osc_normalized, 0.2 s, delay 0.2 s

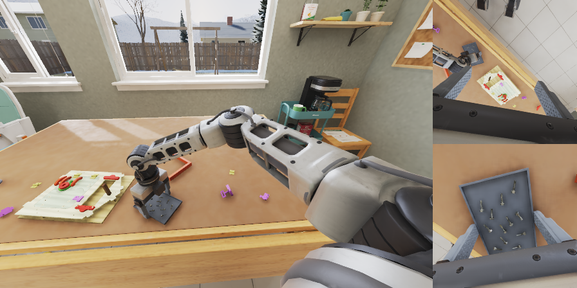R 505 -61 17, 0 0 -100, 49 -87 0, 96. L 382 132 489, 0 0 -100, 0 100 0, 110. Base. Head -35 33. Camera 114 -51 485, 69 -48 -54, -57 -82 0

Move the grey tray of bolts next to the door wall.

[0.000, 0.000, -0.006, 0.000, 0.000, 0.000, -0.56, 0.000, 0.000, 0.000, 0.000, 0.000, 0.000, -1.00, 0.000, 0.000, 0.000, 0.000, 0.000]
